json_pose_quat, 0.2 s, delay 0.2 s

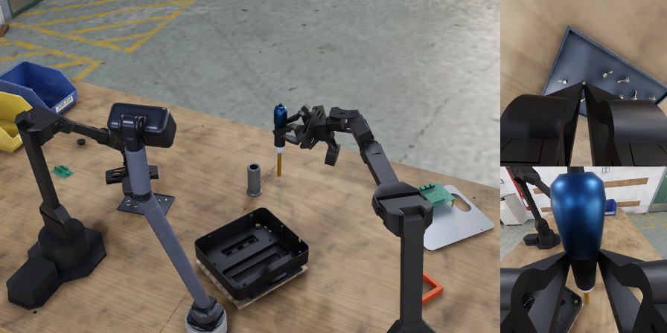R 409 -15 336, -8 94 -34, 100 8 -2, 29. L 318 409 21, -1 0 -100, 56 -83 -1, 2. Camera -810 -521 1282, 70 34 -63, 42 -91 -2
{"right": {"position": [0.409, -0.015, 0.336], "rotation": [0.429, -0.560, -0.596, -0.383], "gripper": 0.029}, "left": {"position": [0.318, 0.409, 0.021], "rotation": [0.002, -0.956, -0.294, 0.005], "gripper": 0.002}}

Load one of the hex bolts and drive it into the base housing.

{"right": {"position": [0.410, -0.014, 0.348], "rotation": [0.426, -0.556, -0.598, -0.390], "gripper": 0.025}, "left": {"position": [0.327, 0.382, 0.051], "rotation": [-0.037, -0.902, -0.428, 0.043], "gripper": 0.000}}
